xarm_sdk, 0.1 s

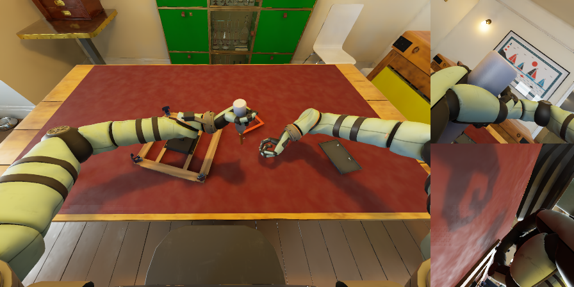R 468 -174 53, 29 84 -45, -96 24 -17, 0, tips 15 35 89, 16 45 91, 6 38 52. L 408 -105 264, -66 -73 14, -74 63 -23, 0, tips 30 -55 86, 16 -29 61, 4 -28 60. Base. Head 0 46. Camera 170 -2 540, 55 0 -84, 0 -100 0
right.set_servo_cartesian([468.2, -174.3, 52.8, -159.7, 61.2, -86.1])
right.set_gripper_position(0)
right.move_thumb(15.2, 35.1, 89.3)
right.move_index(16.2, 45.1, 90.8)
right.move_middle(5.8, 38.0, 52.3)
left.set_servo_cartesian([408.3, -105.4, 264.2, -59.0, -74.3, 107.9])
left.set_gripper_position(0)
left.move_thumb(30.4, -54.8, 85.7)
left.move_index(16.3, -28.8, 61.0)
left.move_middle(4.0, -27.8, 60.2)
base.move(0.0, 0.0, 0.0)
head.move(-0.1, 46.0)

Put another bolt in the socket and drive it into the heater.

right.set_servo_cartesian([463.8, -140.9, 57.1, -161.5, 68.3, -92.9])
right.move_thumb(15.0, 38.4, 87.6)
right.move_index(16.8, 41.3, 88.6)
right.move_middle(5.8, 37.5, 52.7)
left.set_servo_cartesian([396.5, -119.9, 253.2, -61.5, -74.2, 108.2])
left.move_thumb(28.3, -60.8, 82.3)
left.move_index(17.5, -36.8, 45.0)
left.move_middle(3.7, -37.8, 47.3)
base.move(0.0, -0.2, 0.0)
head.move(-0.3, 45.9)
